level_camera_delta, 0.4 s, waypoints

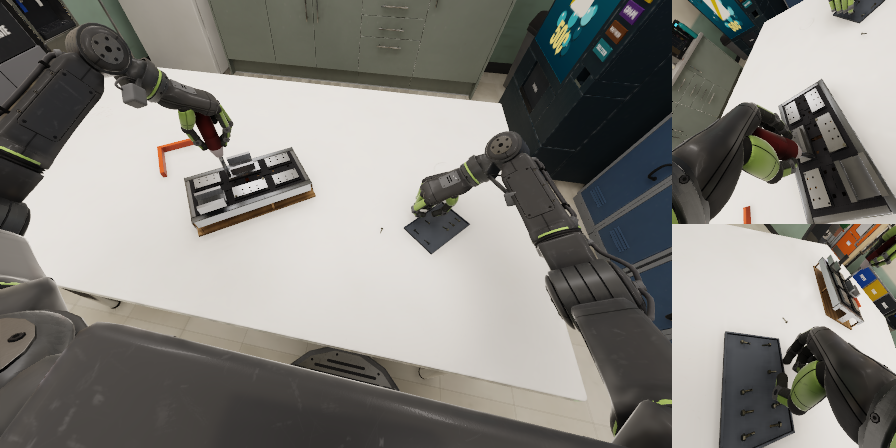R 238 538 392, -5 100 0, -99 -5 -9, 6, tips 18 32 107, 18 62 108, 7 44 74, -10 40 66, -21 39 59. L -278 376 484, -4 100 -1, -84 -4 -53, 26, tips 15 -23 124, 23 -64 125, 6 -65 124, -10 -43 56, -22 -42 51. Base. Head 12 56. Camera 558, 0 83 56, 100 0 0

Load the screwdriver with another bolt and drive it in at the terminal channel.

R500500500t500500500i500500500m500500500r500500500l500500500 L500503500500500500485t501485497i499507498m500506497r500500500l500500500 B500500500
